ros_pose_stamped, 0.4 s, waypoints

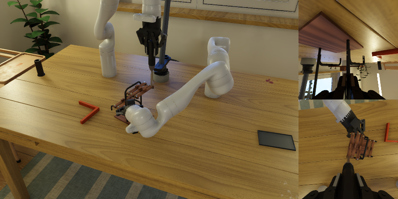R 380 82 363, 2 1 -100, -10 -99 -1, 30. L 472 -6 97, -69 -59 -42, 64 -76 1, 6. Camera 1344 449 814, -77 -30 -57, -36 93 -1
right_pose: {position: {x: 0.3796, y: 0.0823, z: 0.3631}, orientation: {x: -0.999, y: 0.050, z: -0.009, w: 0.003}}
right_gripper: {position: 0.0304}
left_pose: {position: {x: 0.4723, y: -0.0061, z: 0.0967}, orientation: {x: 0.792, y: 0.288, z: -0.504, w: 0.186}}
left_gripper: {position: 0.0062}

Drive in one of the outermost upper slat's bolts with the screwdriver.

right_pose: {position: {x: 0.3796, y: 0.0823, z: 0.3651}, orientation: {x: -0.999, y: 0.053, z: -0.001, w: 0.001}}
right_gripper: {position: 0.0000}
left_pose: {position: {x: 0.4716, y: -0.0043, z: 0.0887}, orientation: {x: 0.791, y: 0.291, z: -0.506, w: 0.182}}
left_gripper: {position: 0.0000}
